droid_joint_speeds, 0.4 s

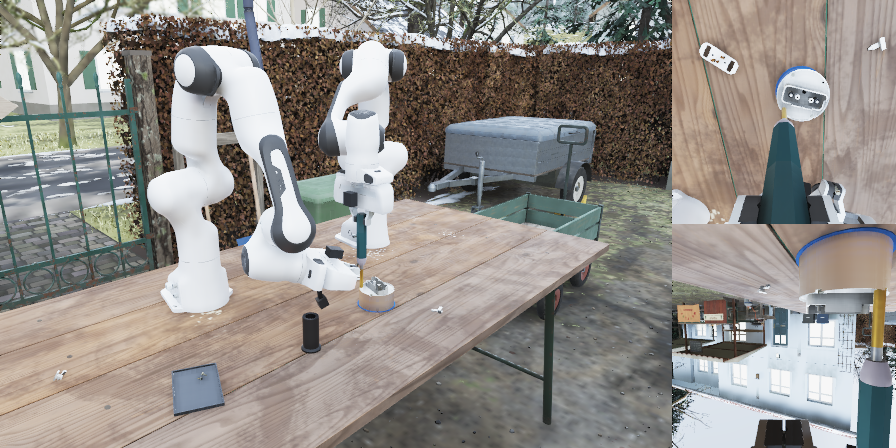R joints 14 9 -2 157 121 69 -168, 441 -135 908, 37 90 -23, -93 38 0, 2. L joints 37 -1 14 133 0 47 -43, 378 -38 1009, 1 -1 -100, 100 -7 1, 28. Camera 1232 -954 1387, -69 66 -30, 69 72 0

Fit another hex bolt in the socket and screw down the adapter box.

[0.00, 0.00, 0.00, 0.00, 0.00, 0.00, 0.00, 1.00, 0.00, -0.02, 0.00, -0.02, 0.01, 0.03, -0.01, 1.00]
